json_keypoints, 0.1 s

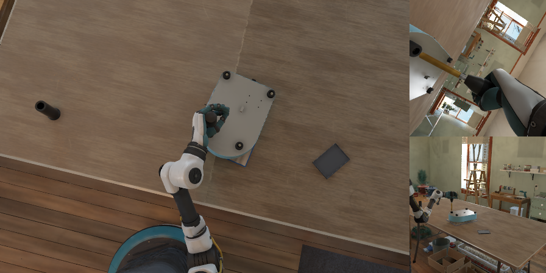R 543 -448 257, 23 -95 -19, 97 24 -2, 0, tips 16 43 122, 21 49 125, 4 45 122, -13 47 121, -27 57 109. Base. Camera 307 -311 1259, 18 -6 -98, -30 -95 0
{"arm": {"points": [514.7, -333.7, 279.8, 532.8, -450.5, 256.7, 552.2, -445.7, 256.4], "thumb": [15.5, 42.7, 122.0], "index": [21.1, 49.1, 124.9], "middle": [3.8, 44.5, 122.2], "ring": [-12.6, 46.8, 121.4], "little": [-27.4, 56.9, 108.6]}, "base": [0.0, 0.0, 0.000]}

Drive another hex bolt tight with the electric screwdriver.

{"arm": {"points": [513.1, -336.0, 293.1, 530.7, -452.7, 269.2, 550.1, -448.0, 269.0], "thumb": [24.6, 60.9, 114.9], "index": [18.5, 25.0, 111.6], "middle": [4.3, 42.1, 120.7], "ring": [-12.6, 47.4, 121.1], "little": [-27.1, 56.9, 108.6]}}
